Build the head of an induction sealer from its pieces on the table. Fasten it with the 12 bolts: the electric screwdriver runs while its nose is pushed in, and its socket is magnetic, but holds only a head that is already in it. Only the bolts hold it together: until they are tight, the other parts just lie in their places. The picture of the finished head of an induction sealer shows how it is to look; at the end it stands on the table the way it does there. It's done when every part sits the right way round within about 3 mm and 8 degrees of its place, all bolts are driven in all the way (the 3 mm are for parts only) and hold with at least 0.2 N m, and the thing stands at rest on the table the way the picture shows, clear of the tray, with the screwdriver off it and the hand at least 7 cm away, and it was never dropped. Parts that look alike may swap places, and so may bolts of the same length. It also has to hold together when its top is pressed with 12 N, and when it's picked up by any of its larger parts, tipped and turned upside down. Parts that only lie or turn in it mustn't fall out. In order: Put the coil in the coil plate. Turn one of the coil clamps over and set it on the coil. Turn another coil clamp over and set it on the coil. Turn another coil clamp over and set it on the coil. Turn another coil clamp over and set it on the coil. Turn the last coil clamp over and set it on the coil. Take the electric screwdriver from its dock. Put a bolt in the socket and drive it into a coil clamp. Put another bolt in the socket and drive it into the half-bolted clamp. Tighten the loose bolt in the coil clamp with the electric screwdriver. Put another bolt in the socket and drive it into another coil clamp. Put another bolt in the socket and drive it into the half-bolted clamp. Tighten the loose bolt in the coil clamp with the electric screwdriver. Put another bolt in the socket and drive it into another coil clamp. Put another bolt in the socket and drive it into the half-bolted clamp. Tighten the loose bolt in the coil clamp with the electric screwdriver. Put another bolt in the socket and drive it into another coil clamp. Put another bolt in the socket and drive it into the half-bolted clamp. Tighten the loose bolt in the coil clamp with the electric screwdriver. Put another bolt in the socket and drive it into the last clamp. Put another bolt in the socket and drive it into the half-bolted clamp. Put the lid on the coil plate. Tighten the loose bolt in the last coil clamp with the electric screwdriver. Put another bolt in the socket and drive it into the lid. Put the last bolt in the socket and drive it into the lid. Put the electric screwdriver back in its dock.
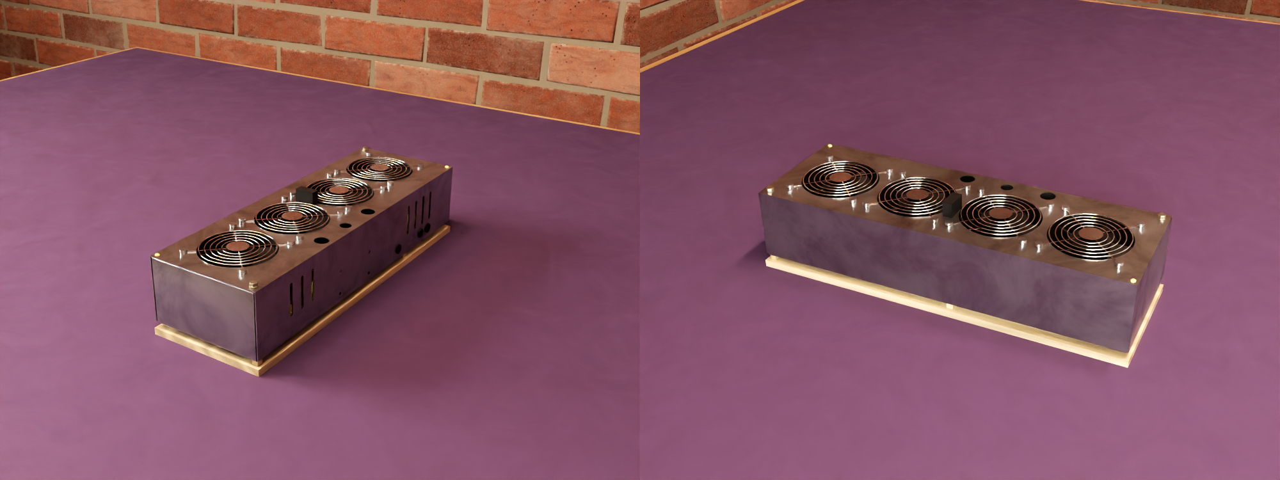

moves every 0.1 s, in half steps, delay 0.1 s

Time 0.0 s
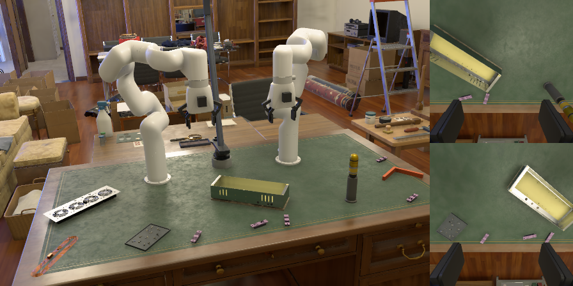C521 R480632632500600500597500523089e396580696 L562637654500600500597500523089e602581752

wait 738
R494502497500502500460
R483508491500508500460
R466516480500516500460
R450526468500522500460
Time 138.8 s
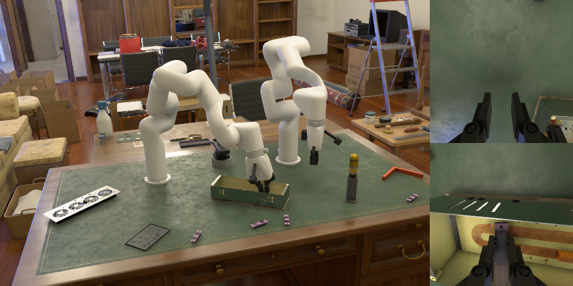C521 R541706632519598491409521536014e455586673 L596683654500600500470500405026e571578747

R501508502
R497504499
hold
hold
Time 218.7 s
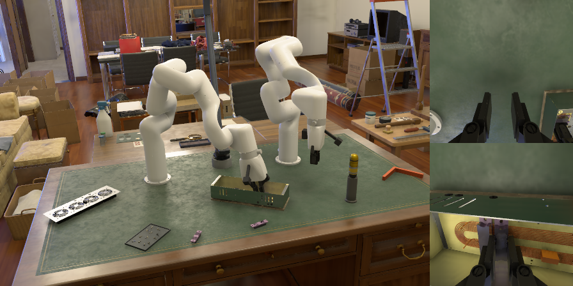C521 R536707635521597491410523537014e453584678 L597682654500600500456500410026e562579745

R497502499500500500505
hold
hold
R502500499
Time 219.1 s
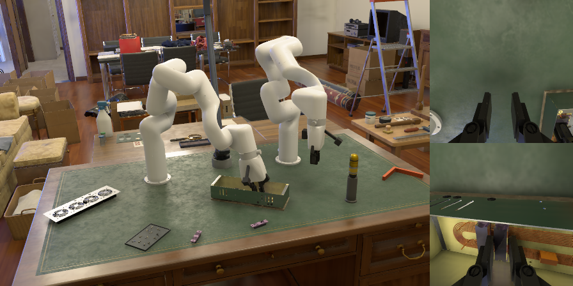C521 R535708635521597491410523537020e453584678 L597682654500600500456500410026e562579745

hold
hold
R502498499
R504494500
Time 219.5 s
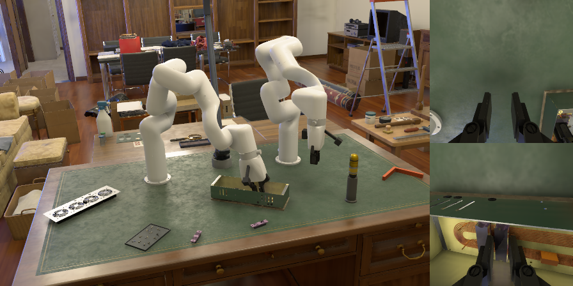C521 R536708635521597491410523537020e453585678 L597682654500600500456500410026e562579745

R506492499
R506494499
R503496498
hold
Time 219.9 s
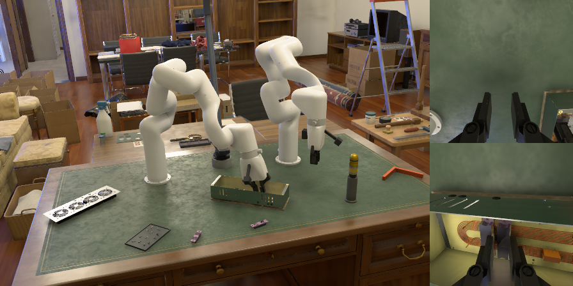C521 R537707635521597491410523537020e453584678 L597682654500600500456500410026e562579745

hold
hold
hold
hold
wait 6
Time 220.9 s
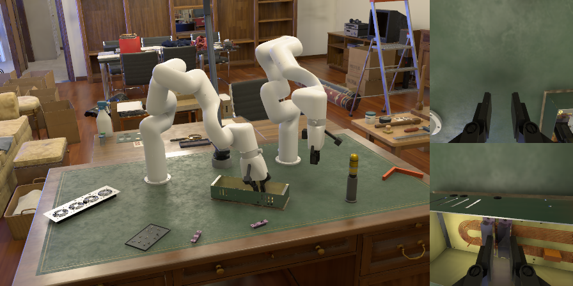C521 R537706635521597491410523537020e453584678 L597682654500600500456500410026e562579745

hold
hold
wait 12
R497488499
R496472500
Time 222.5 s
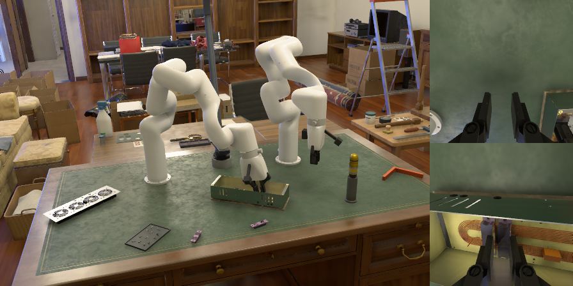C521 R537706635521597491410523537020e453584678 L597682654500600500456500410026e562579745

R496448497
R495436496
R478438478499500503500
R455450457501498506506
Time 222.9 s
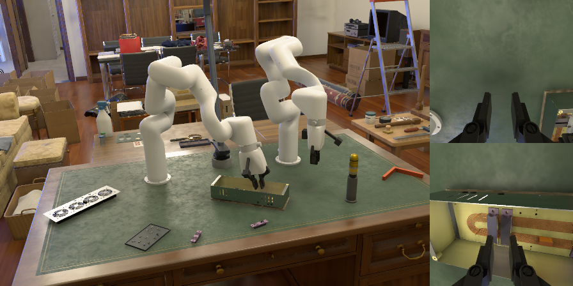C521 R536696634522597490410524537020e445580682 L597682654500600500456500410026e562579745

R433466434504498507500
R429478427504498507500
R429490423504498507500
R426494418502500508500
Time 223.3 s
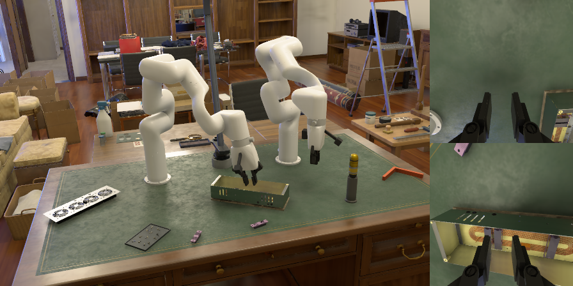C521 R523690621517598492409519536026e440579681 L597682654500600500456500410026e562579745

R425498420505500509500
R422502422505498509500
R420502419502498508500
R424500421502498508500
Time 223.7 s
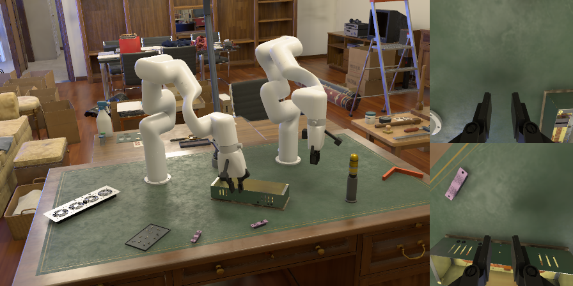C521 R507689605512599495407513536026e439579677 L597682654500600500456500410026e562579745

R424500419502498508500
R423504420504500507500
R427508427504498507500
R422508422502500508500e514516464
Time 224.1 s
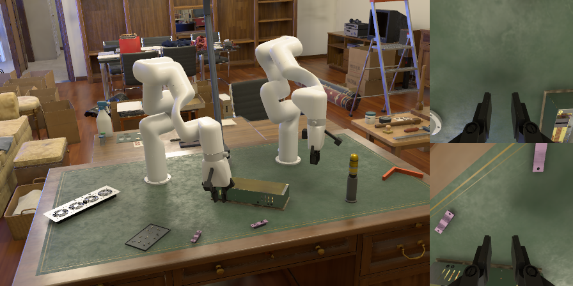C521 R492690589507600497406508534026e439582670 L597682654500600500456500410026e562579745

R425516423502498508500
R431526426504498507500
R442538438503500505500
R458544455500500504500
